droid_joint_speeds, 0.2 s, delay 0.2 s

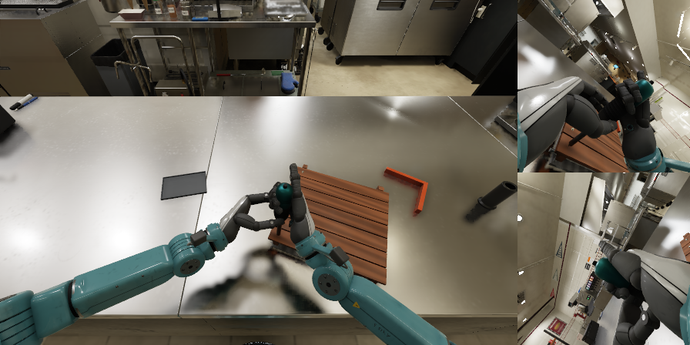R joints 10 25 -46 109 -127 -21 -113, 431 -4 227, 22 89 39, 97 -25 2, 0, tips 66 96 78, 20 29 79, 5 25 64. L joints 32 33 -68 100 48 13 80, 420 -47 152, -9 -99 6, -100 9 0, 27, tips 16 -25 124, 22 -68 125, 4 -67 124. Torso joints 296. Base. Head 0 48. Camera 152 0 589, 67 0 -74, 0 -100 0

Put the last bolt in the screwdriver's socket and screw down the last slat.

[0.01, 0.01, -0.01, -0.02, -0.01, -0.02, 0.02, 1.00, 0.000, 0.000, 0.000, 0.000, 0.000, 0.000, 0.000, 0.000, 0.000, 0.01, 0.00, -0.02, -0.02, -0.01, 0.02, 0.01, 0.87, 0.000, 0.000, 0.000, 0.000, 0.000, 0.000, 0.000, 0.000, 0.000, 0.000, 0.000, 0.000, 0.00, 0.00, 0.00]
